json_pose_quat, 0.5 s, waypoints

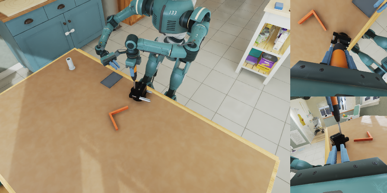R 461 -139 143, 17 97 -15, 98 -18 -1, 13. L 513 61 251, -1 0 -100, -94 -35 1, 35. Base. Camera 1122 616 1019, -50 -39 -77, -61 79 0
{"right": {"position": [0.461, -0.139, 0.143], "rotation": [0.422, -0.584, -0.484, -0.497], "gripper": 0.013}, "left": {"position": [0.513, 0.061, 0.251], "rotation": [0.003, 0.823, -0.568, -0.002], "gripper": 0.035}, "base": [0.000, 0.000, 0.000]}

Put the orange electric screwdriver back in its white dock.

{"right": {"position": [0.404, -0.215, 0.157], "rotation": [0.234, -0.743, -0.571, -0.258]}, "left": {"position": [0.570, 0.137, 0.270], "rotation": [0.000, 0.907, -0.421, 0.001], "gripper": 0.026}}
